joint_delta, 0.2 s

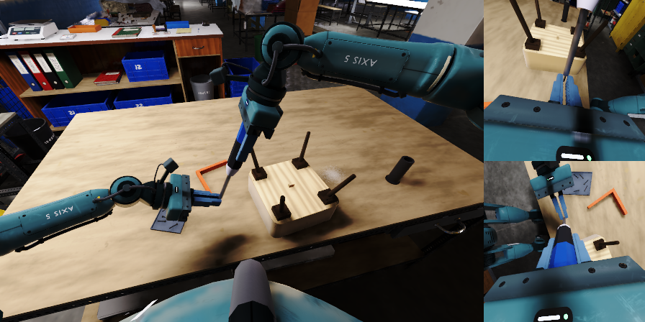R joints 101 21 -90 91 -69 78 -31, 445 17 296, -8 32 -94, 98 18 -3, 31. L joints 41 57 -67 110 -66 28 -62, 428 84 136, 24 -88 -42, -97 -26 0, 7. Torso joints 402. Base. Head 2 43. Camera 112 3 575, 73 3 -68, 4 -100 0

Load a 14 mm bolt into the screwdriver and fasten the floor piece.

R498501500501500497500469 L496501503500505500493501 B500500500 E501500
